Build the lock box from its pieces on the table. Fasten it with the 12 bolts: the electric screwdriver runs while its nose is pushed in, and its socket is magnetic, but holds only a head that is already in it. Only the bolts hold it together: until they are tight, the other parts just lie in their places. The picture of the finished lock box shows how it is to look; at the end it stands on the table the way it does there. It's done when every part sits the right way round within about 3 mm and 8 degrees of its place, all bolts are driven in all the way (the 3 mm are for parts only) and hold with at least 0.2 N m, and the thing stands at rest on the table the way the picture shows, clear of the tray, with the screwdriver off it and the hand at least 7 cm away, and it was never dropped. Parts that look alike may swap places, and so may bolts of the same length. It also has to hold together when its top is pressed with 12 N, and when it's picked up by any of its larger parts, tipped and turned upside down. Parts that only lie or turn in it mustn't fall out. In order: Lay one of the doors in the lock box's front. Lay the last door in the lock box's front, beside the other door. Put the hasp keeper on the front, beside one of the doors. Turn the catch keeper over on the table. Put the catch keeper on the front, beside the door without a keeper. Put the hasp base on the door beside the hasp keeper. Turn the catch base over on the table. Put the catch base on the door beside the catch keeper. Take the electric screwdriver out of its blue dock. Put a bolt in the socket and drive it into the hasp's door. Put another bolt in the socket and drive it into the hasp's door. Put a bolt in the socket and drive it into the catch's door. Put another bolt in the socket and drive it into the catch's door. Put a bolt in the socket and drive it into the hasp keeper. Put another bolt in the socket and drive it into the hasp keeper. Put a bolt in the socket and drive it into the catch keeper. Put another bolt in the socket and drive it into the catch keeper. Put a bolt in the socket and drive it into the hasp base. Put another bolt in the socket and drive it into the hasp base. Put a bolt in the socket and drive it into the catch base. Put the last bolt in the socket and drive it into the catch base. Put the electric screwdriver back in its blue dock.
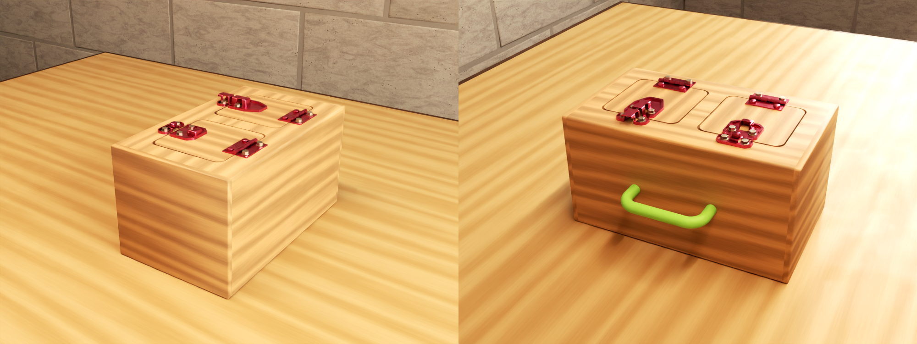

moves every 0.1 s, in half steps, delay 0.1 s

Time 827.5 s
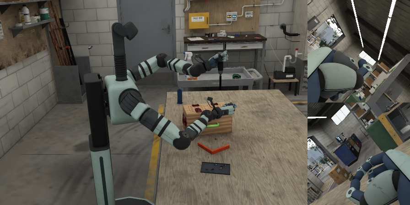C520 R602661673540496592592500460000t516534590i517546591m506538553r492536547e522670582 L597586667575470441446525419000t533447586i516470565m505473562r493475556e505603731

R439502506516484492500 Lm500489483
R455502505511488496500
R470500504508492497500
R484498503 Lr501488485
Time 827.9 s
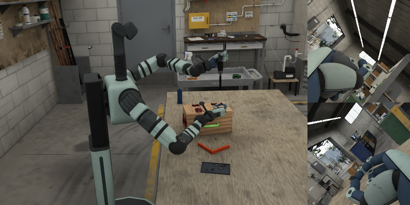C520 R589661675528482594596500471000t516534590i517545591m506538553r492536547e517674578 L597586667575470441446525419000t533447586i516470565m504473562r493475556e506603731

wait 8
Lm501489483
hold
hold
hold
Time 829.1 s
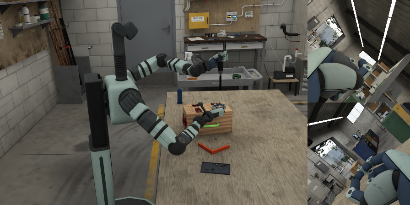C520 R588661675527481594596500472000t516534590i517545591m506538553r492536547e517674578 L597586667575470441446525419000t533447586i516470565m505473562r493475557e506603731

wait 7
Ri500494497
hold
Lm500489483
hold
